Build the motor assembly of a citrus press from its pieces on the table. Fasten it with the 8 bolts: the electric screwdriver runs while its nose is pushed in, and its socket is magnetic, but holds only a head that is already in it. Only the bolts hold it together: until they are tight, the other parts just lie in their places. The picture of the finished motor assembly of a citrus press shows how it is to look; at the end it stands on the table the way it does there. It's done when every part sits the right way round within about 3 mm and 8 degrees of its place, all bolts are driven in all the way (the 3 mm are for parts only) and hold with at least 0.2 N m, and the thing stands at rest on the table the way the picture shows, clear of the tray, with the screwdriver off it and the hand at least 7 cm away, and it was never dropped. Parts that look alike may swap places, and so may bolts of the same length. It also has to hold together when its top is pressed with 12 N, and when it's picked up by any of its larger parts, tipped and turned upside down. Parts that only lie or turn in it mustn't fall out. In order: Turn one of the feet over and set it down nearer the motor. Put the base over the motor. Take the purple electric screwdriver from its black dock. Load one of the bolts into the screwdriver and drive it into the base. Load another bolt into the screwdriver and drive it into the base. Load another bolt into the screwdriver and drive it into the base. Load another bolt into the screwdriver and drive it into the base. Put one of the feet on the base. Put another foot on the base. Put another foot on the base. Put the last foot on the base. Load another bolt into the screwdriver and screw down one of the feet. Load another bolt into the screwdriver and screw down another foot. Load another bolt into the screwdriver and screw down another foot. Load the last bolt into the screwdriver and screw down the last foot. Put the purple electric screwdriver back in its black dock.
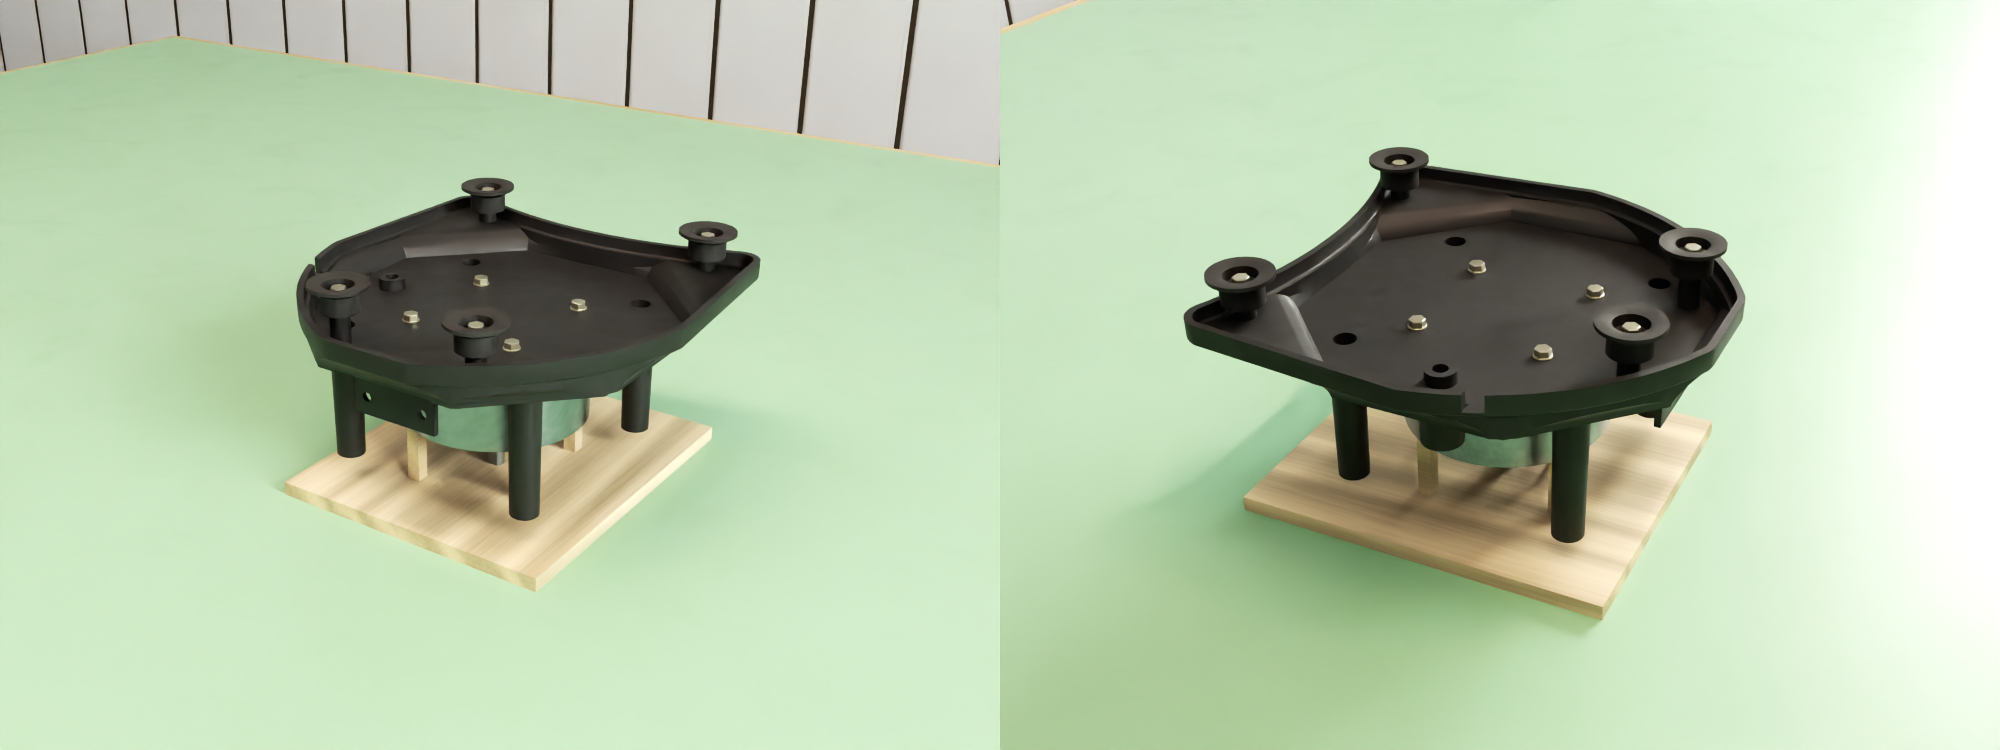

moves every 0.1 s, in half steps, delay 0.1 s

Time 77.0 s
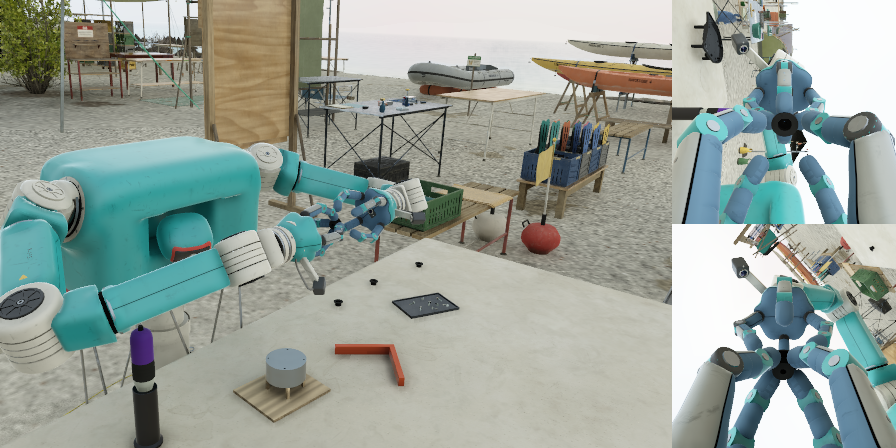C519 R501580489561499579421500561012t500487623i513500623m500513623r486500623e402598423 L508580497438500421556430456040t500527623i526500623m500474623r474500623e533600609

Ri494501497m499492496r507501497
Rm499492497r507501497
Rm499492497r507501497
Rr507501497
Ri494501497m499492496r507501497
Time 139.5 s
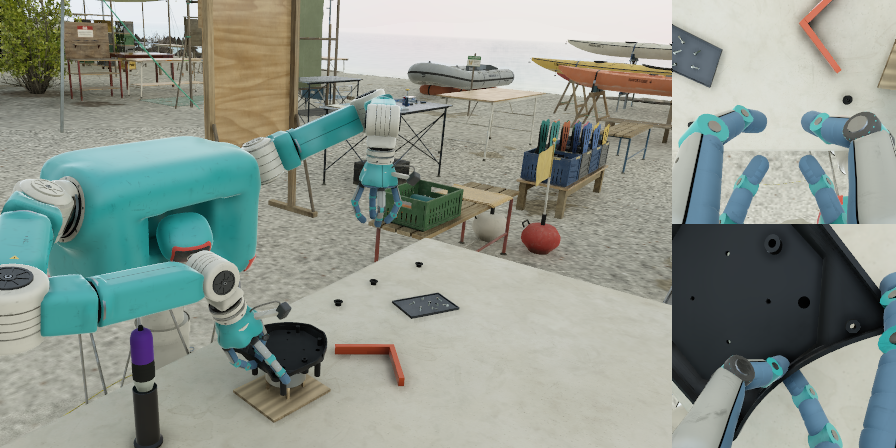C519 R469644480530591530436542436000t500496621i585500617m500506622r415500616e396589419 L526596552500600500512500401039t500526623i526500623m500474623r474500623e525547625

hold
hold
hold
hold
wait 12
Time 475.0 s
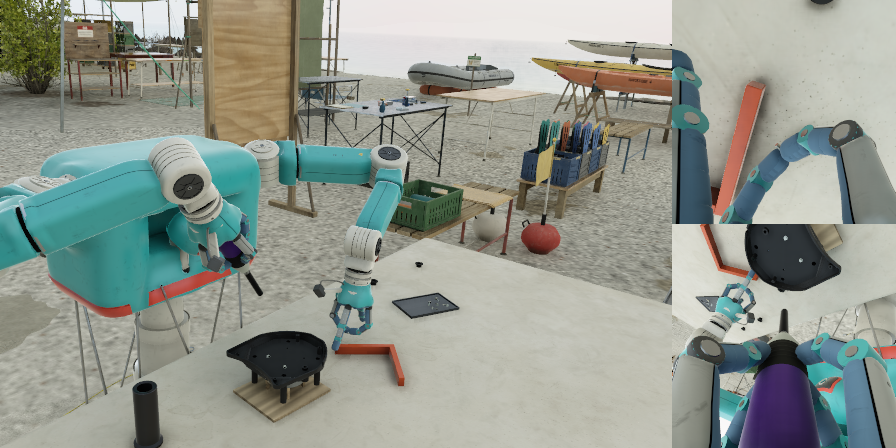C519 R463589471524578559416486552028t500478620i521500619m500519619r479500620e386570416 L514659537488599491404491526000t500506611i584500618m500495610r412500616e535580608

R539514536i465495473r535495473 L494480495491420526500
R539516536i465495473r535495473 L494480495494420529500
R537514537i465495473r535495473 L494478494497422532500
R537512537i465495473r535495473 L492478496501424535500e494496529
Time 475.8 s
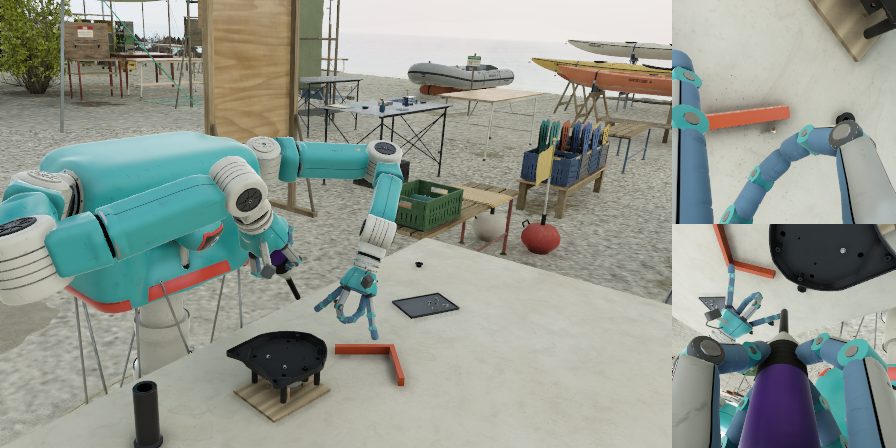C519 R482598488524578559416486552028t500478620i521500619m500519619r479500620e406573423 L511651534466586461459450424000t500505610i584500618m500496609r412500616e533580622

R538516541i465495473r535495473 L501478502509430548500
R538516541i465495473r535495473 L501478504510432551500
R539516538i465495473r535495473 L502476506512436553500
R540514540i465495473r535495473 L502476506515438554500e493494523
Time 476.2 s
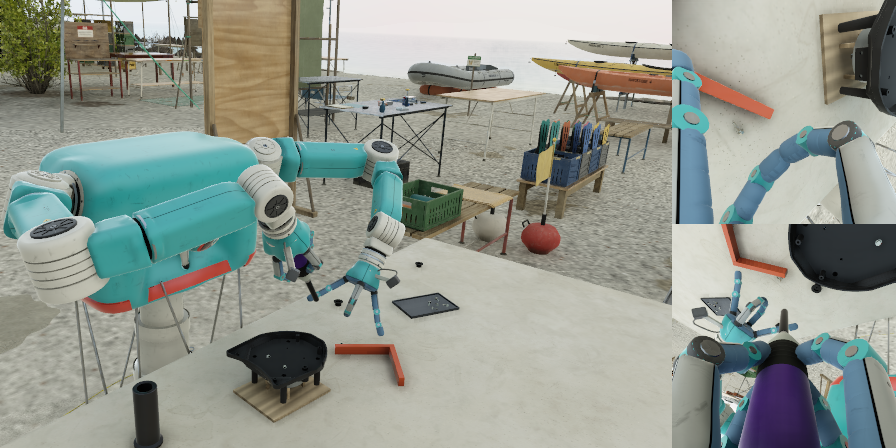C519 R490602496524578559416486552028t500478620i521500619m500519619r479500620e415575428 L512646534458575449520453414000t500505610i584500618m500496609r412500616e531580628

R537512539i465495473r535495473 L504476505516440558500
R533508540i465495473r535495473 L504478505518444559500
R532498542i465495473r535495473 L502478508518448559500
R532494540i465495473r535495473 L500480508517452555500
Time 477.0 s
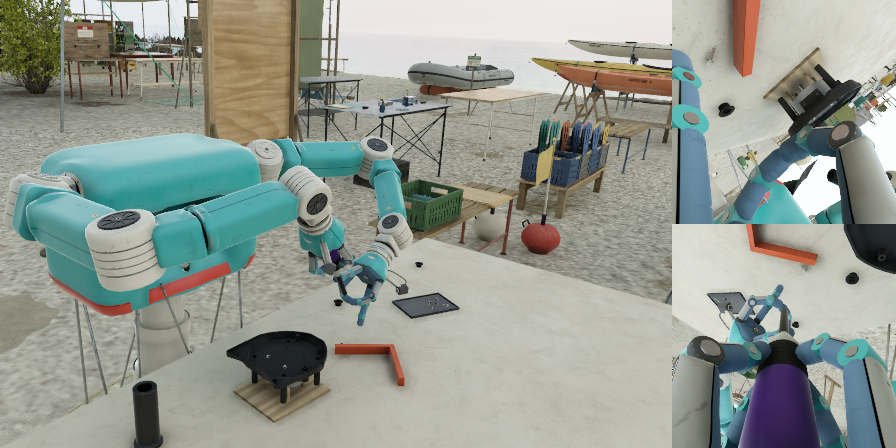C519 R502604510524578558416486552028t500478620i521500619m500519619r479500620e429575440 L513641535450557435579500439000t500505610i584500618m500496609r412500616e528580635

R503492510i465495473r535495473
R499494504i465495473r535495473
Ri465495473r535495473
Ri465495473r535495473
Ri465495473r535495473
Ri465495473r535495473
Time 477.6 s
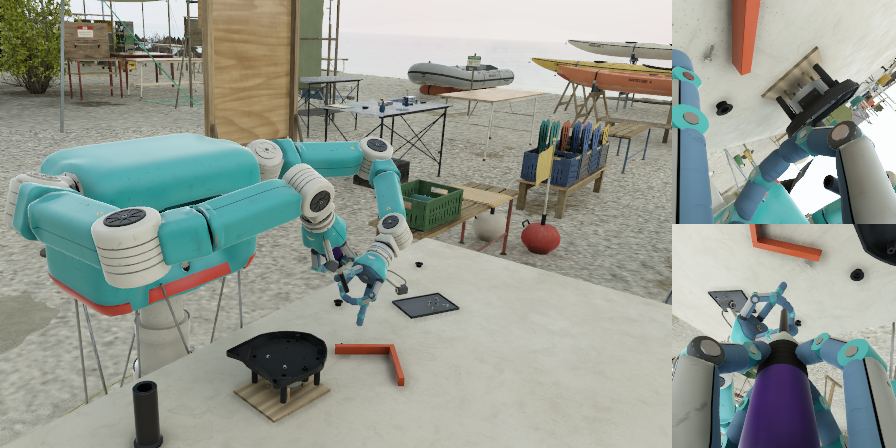C519 R503604511524578558416486553028t500478620i521500619m500519619r479500620e430575441 L513641536450557435579500439000t500505610i584500618m500496609r412500616e528580636

Ri465495473r535495473
Ri465495473r535495473
Ri465495473r535495473
Ri465495473r535495473
Ri465495473r535495473
Ri465495473r535495473
Ri465495473r535495473
Ri465495473r535495473
Ri465495473r535495473
Ri465495473r535495473
Ri465495473r535495473
Ri465495473r535495473
Ri465495473r535495473
Ri465495473r535495473
Ri465495473r535495473
Ri465495473r535495473
Ri465495473r535495473
Ri465495473r535495473
Ri465495473r535495473
Ri465495473r535495473
Ri465495473r535495473
Ri465495473r535495473
Ri465495473r535495473
Ri465495473r535495473
Ri465495473r535495473
Ri465495473r535495473
Ri465495473r535495473
Ri465495473r535495473
Ri465495473r535495473
Ri465495473r535495473
Ri465495473r535495473
Ri465495473r535495473
Ri465495473r535495473
Ri465495473r535495473
Ri465495473r535495473
Ri465495473r535495473
Ri465495473r535495473
Ri465495473r535495473
Ri465495473r535495473
Ri465495473r535495473
Ri465495473r535495473
Ri465495473r535495473
Ri465495473r535495473
Ri465495473r535495473
Ri465495473r535495473
Ri465495473r535495473
Ri465495473r535495473
Ri465495473r535495473
Ri465495473r535495473
Ri465495473r535495473
Ri465495473r535495473
Ri465495473r535495473
Ri465495473r535495473
Ri465495473r535495473
Ri465495473r535495473
Ri465495473r535495473
Ri465495473r535495473
Ri465495473r535495473
Ri465495473r535495473
Ri465495473r535495473
Ri465495473r535495473
Ri465495473r535495473
Ri465495473r535495473
Ri465495473r535495473
Ri465495473r535495473
Ri465495473r535495473
Ri465495473r535495473
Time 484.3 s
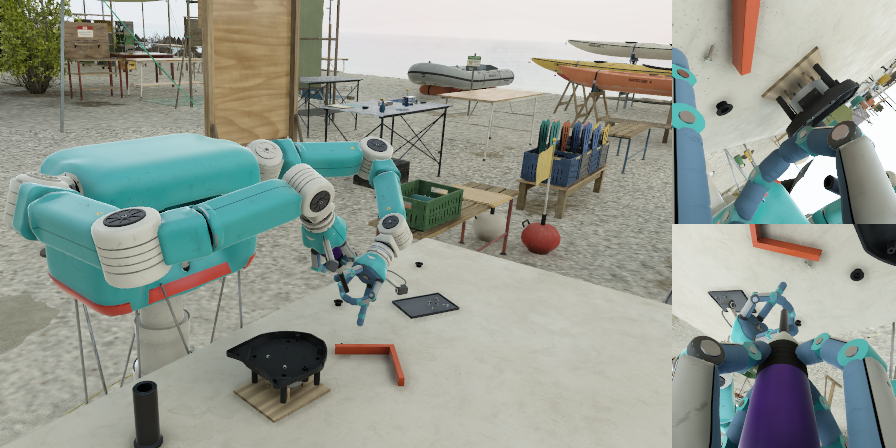C519 R503604511524578558416486553028t500478620i521500619m500519619r479500620e430575441 L513641536450557435579500439000t500505610i586500617m500496609r412500616e528580636

Ri465495473r535495473
Ri465495473r535495473
Ri465495473r535495473
Ri465495473r535495473
Ri465495473r535495473
Ri465495473r535495473
Ri465495473r535495473
Ri465495473r535495473
Ri465495473r535495473
Ri465495473r535495473
Ri465495473r535495473
Ri465495473r535495473
Ri465495473r535495473
Ri465495473r535495473
Ri465495473r535495473
Ri465495473r535495473
Ri465495473r535495473
Ri465495473r535495473
Ri465495473r535495473
Ri465495473r535495473
Ri465495473r535495473
Ri465495473r535495473
Ri465495473r535495473
Ri465495473r535495473
Ri465495473r535495473
Ri465495473r535495473
Ri465495473r535495473
Ri465495473r535495473
Ri465495473r535495473
Ri465495473r535495473
Ri465495473r535495473
Ri465495473r535495473
Ri465495473r535495473
Ri465495473r535495473
Ri465495473r535495473
Ri465495473r535495473
Ri465495473r535495473
Ri465495473r535495473
Ri465495473r535495473
Ri465495473r535495473
Ri465495473r535495473
Ri465495473r535495473
Ri465495473r535495473
Ri465495473r535495473
Ri465495473r535495473
Ri465495473r535495473
Ri465495473r535495473
Ri465495473r535495473
Ri465495473r535495473
Ri465495473r535495473
Ri465495473r535495473
Ri465495473r535495473
Ri465495473r535495473
Ri465495473r535495473
Ri465495473r535495473
Ri465495473r535495473
Ri465495473r535495473
Ri465495473r535495473
Ri465495473r535495473
Ri465495473r535495473
Ri465495473r535495473
Ri465495473r535495473
Ri465495473r535495473
Ri465495473r535495473
Ri465495473r535495473
Ri465495473r535495473
Ri465495473r535495473
Ri465495473r535495473
Ri465495473r535495473
Ri465495473r535495473
Ri465495473r535495473
Ri465495473r535495473
Ri465495473r535495473
Ri465495473r535495473
Ri465495473r535495473
Ri465495473r535495473
Ri465495473r535495473
R492494496498504501500i465495473r535494473 L502492506t500499499i503500498m500502499r499500499
R485492486497506503500i465495473r535494473 L509486514t500501500i506500495m500499500r496500497
R469490468492510507500i465495473r535494473 L510488518500512487500t500503501m500496502r493500494
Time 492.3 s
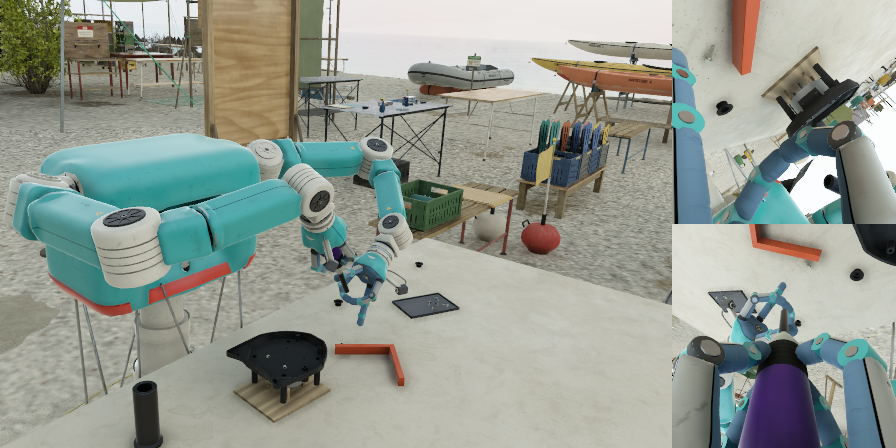C519 R502604510524578557417486554028t500478620i521500619m500519619r479500620e429574440 L513640536449557435579500439000t500505610i587500616m500496609r413500616e527580637

R450488448487516512500i465495473r535494473 L510496518498530467500t500503501m500495502r493500495
R437486434484522516500i465495473r535494473 L502508512498544453500i504500496
R434484429482524516500i465495473r535495473 L495520504498552446500
R432484429482524516500i465495473r535494473 L489526499499554442500r496500497
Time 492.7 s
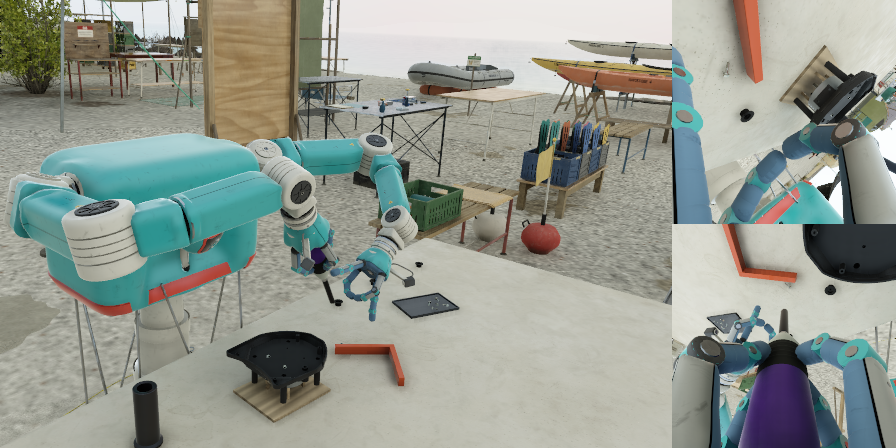C519 R490602496524587544428485568028t500478620i521500619m500519619r479500620e419567431 L514642539452571449554478419004t500508611i588500615m500492611r407500611e529577634

R434486430482524516500i465495473r535494473 L489526499498554440500e514484464
R434486430483524518500i465495473r535494473 L489526499499556444500t500504500m500496500
R434482430483524518500i465495473r535495473 L489526497500560448500r499500499
R437482432481522519500i465495473r535495473 L490528495505564455500m500497500
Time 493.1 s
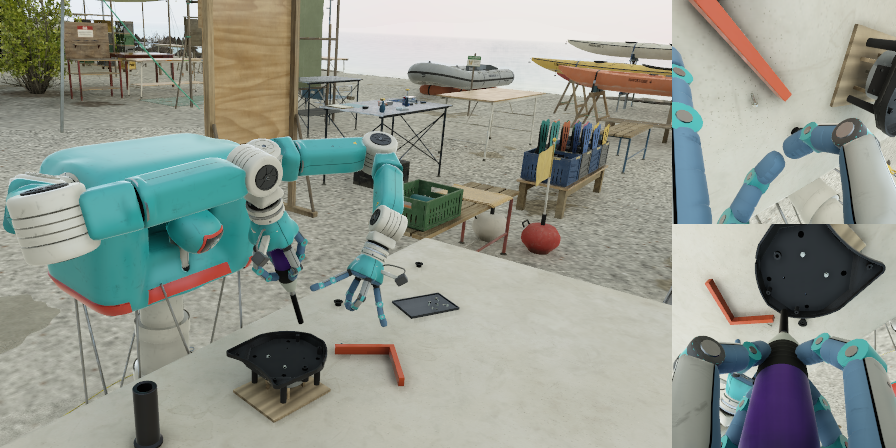C519 R477600482520593530442486580028t500478620i521500619m500519619r479500620e406559425 L513648539466586463511465407007t500511611i588500615m500490611r405500610e532576625

R437482432480522517500i465495473r535495473 L490526495510568459500
R435482432482524516500i465495473r535495473 L490526495513568462500
R435480432482524516500i465495473r535495473 L488528495515570466500e511502427
R438480436483522518500i465495473r535495473 L491528497515568468500
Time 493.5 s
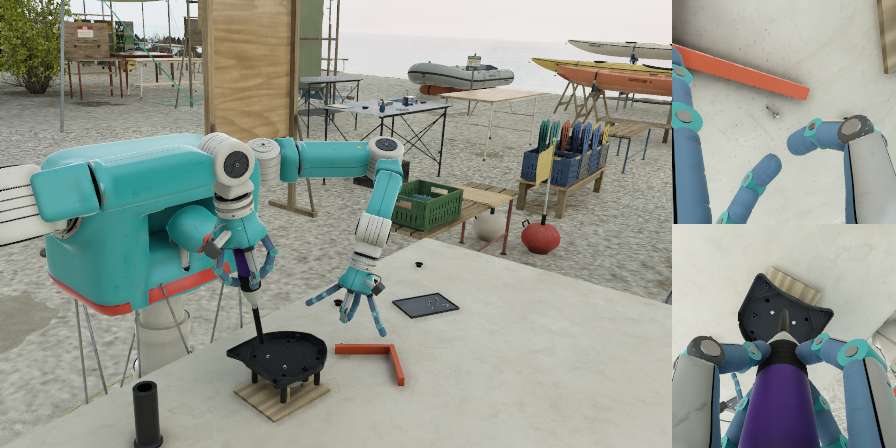C519 R464598467512598514458492590028t500478620i520500619m500519619r479500620e394553422 L511655539480597484455476414011t500512611i588500615m500488611r405500610e535577612

R443484438482522516500i465495473r535495473 L491526499515564468500
R453488452485518513500i465495473r535495473 L492520500513552473500
R466486466490512509500i465495473r535495473 L494510500507536481500
R480488483495506506500i465495473r535495473 L496504501503518491500
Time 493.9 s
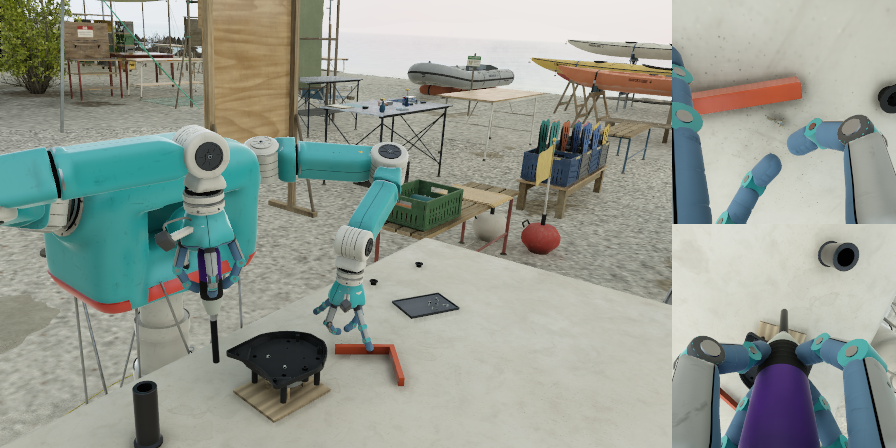C519 R452596454503600502472499596028t500478620i520500619m500519619r479500620e386550421 L510661538497600499420497441011t500512611i588500615m500488611r405500610e535578600

Ri465495473r535495473 L496500501501506497500
R498494501498500501500i465495473r535495473 L498496501
Ri465495473r535495473
Ri465495473r535495473
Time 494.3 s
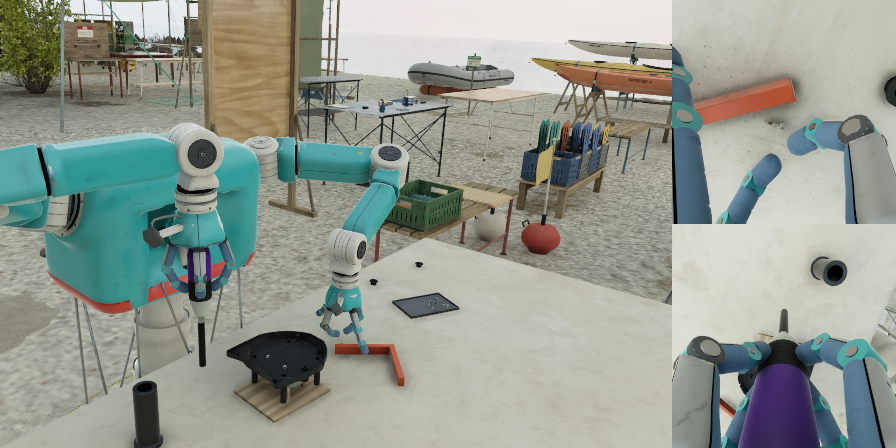C519 R451595453501600500474500597028t500478620i520500619m500519619r479500620e386550421 L510662539499600500417499445011t500512611i588500615m500488611r405500610e535578599

Ri465495473r535495473
Ri465495473r535495473
Ri465495473r535495473
Ri465495473r535495473
Ri465495473r535495473
Ri465495473r535495473
Ri465495473r535495473
Ri465495473r535495473
Ri465495473r535495473
Ri465495473r535495473
Ri465495473r535495473
Ri465495473r535495473
Ri465495473r535495473
Ri465495473r535495473
Ri465495473r535495473
Ri465495473r535495473
Ri465495473r535495473
Ri465495473r535495473
Ri465495473r535495473
Ri465495473r535495473
Ri465495473r535495473
Ri465495473r535495473
Ri465495473r535495473
Ri465495473r535495473
Ri465495473r535495473
Ri465495473r535495473
Ri465495473r535495473
Ri465495473r535495473
Ri465495473r535495472
Ri465495473r535495472
Ri465495473r535495473
Ri465495473r535495473
Ri465495473r535495473
Ri465495473r535495473
Ri465495473r535495472
Ri465495473r535495472
Ri465495473r535495473
Ri465495473r535495473
Ri465495473r535495473
Ri465495473r535495473
Ri465495473r535495472
Ri465495473r535495472
Ri465495473r535495473
Ri465495473r535495473
Ri465495473r535495473
Ri465495473r535495473
Ri465495473r535495472
Ri465495473r535495472
Ri465495473r535495473
Ri465495473r535495473
Ri465495473r535495473
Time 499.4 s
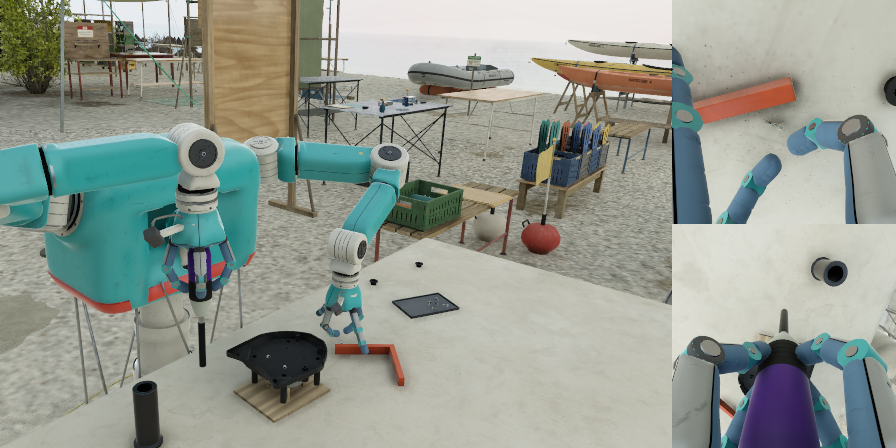C519 R451595453501600500474500597028t500478620i520500619m500519619r479500620e386550421 L510662539499600500417499445011t500512611i588500615m500488611r405500610e535578600

Ri465495473r535495473
Ri465495473r535495472
Ri465495473r535495472
Ri465495473r535495473
Ri465495473r535495473
Ri465495473r535495473
Ri465495473r535495473
Ri465495473r535495472 L500498500
Ri465495473r535495472 L501504497499502498500
Ri465495473r535495473 L502510493
Ri465495473r535495473 L503516491500504500500
Ri465495473r535495473 L502518493
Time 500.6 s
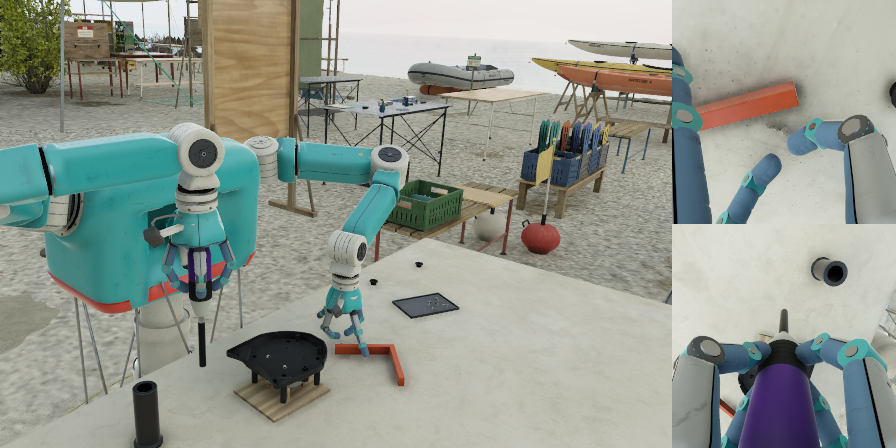C519 R451595453501600500474500597028t500478620i520500619m500519619r479500620e386550421 L511664537500600500416500446011t500512611i588500615m500488611r405500610e535580598

Ri465495473r535495473 L501520497
Ri465495473r535495472 L500516500
Ri465495473r535495472 L498510501
Ri465495473r535495473 L498504501i505500496
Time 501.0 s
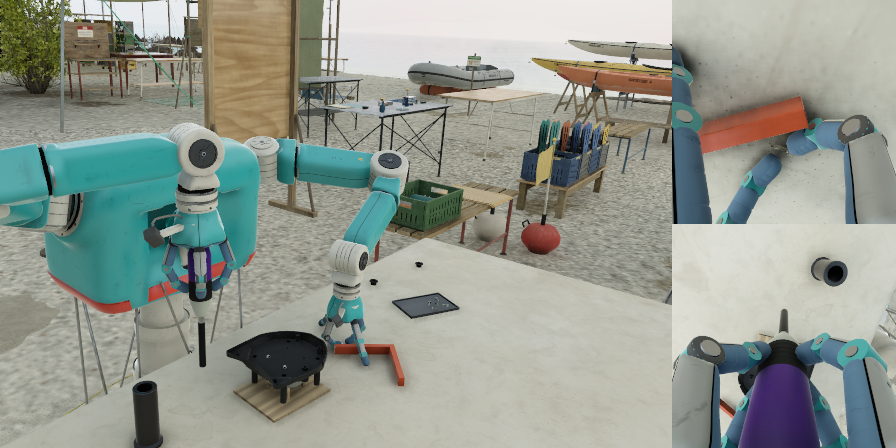C519 R451595453501600500474500597028t500478620i520500619m500519619r479500620e386550421 L511668536500600500415500447011t500512611i590500614m500488611r405500610e535582597

Ri465495473r535495473 Li506500495
Ri465495473r535495473
Ri465495473r535495473 Li505500495
Ri465495473r535495473 Li505500496
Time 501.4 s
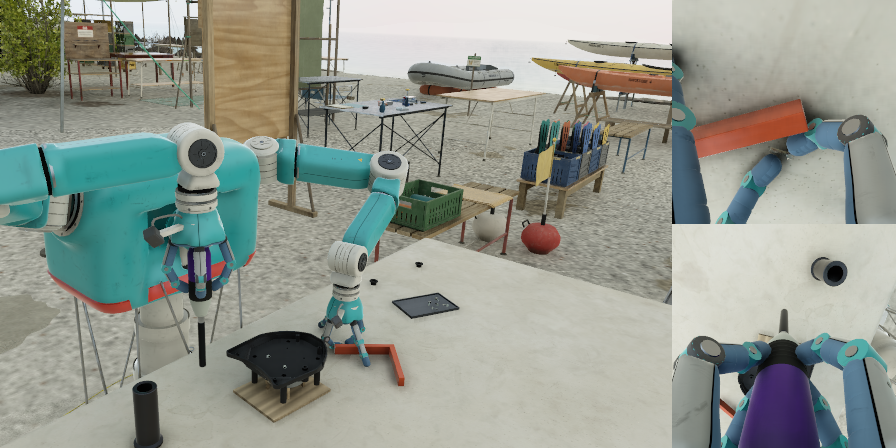C519 R451595453501600500474500597028t500478620i520500619m500519619r479500620e386550421 L511668536500600500415500447011t500512611i593500611m500488611r405500610e535583597

Ri465495473r535495472 Li505500495
Ri465495473r535495472 Li503500497
Ri465495473r535495473 Li501500499
Ri465495473r535495473
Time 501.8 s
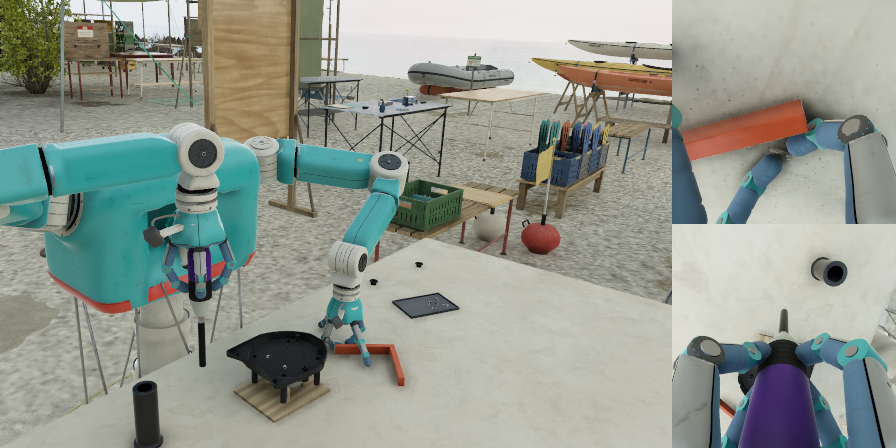C519 R451595453501600500474500597028t500478620i520500619m500519619r479500620e386550421 L511668536500600500415500447011t500512611i597500608m500488611r405500610e535583597

Ri465495473r535495473
Ri465495473r535495473 Lt500495500m500505500
Ri465495473r535495473
Ri465495473r535495473
Ri465495473r535495472 L499500503t500496500m500504500
Ri465495473r535495472 Lt500496501m500504501
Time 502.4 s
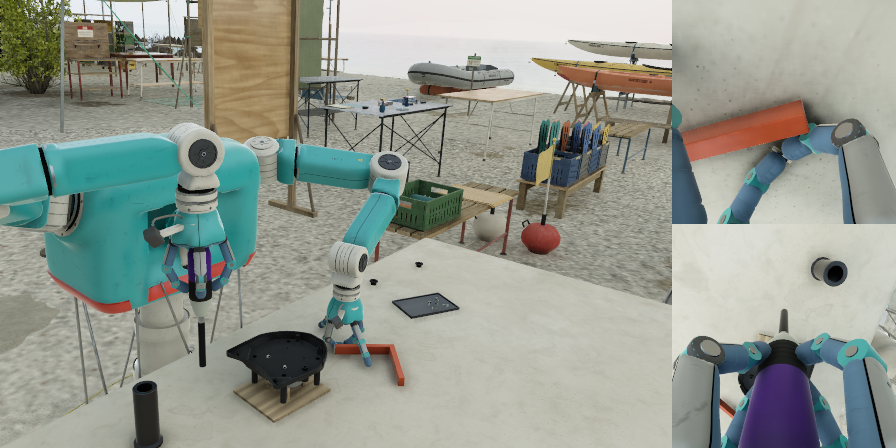C519 R451595453501600500474500597028t500478620i520500619m500519619r479500620e386550421 L511669536500600500415500447001t500507610i597500608m500493610r405500610e535583597

Ri465495473r535495473 Lt500496501m500504501
Rt500525485i465495473r535495473 Lt500500499i499500501m500501499r499500499
Ri465495473r535495473 Lt500499497i495500504m500504496r501500501
Ri465495473r535495472 Lr504500503
